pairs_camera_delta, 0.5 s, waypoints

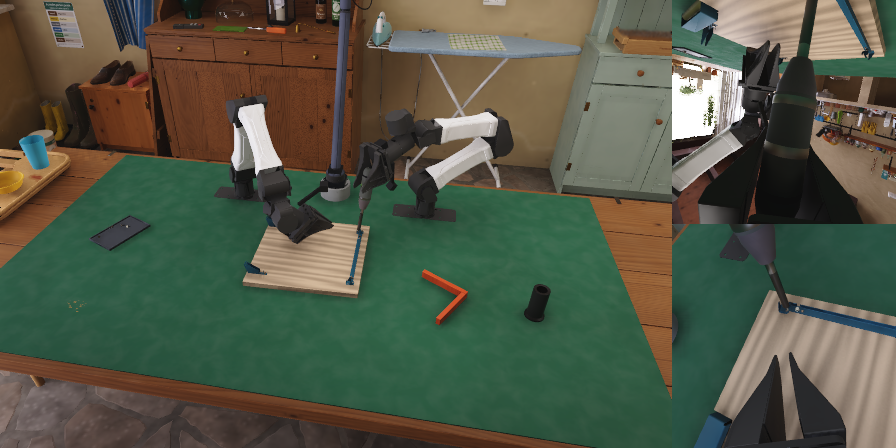R -20 -1 1471, 66 43 61, 34 56 -76, 12. L 70 -104 1435, -76 57 -31, 59 43 -68, 35. Camera 916, 0 -82 -58

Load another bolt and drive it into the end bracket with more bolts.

R: grip=+1 | L: position x=+1 y=+3 z=+4 rotation rx=+0.3 ry=+0.3 rz=+0.3 grip=-10
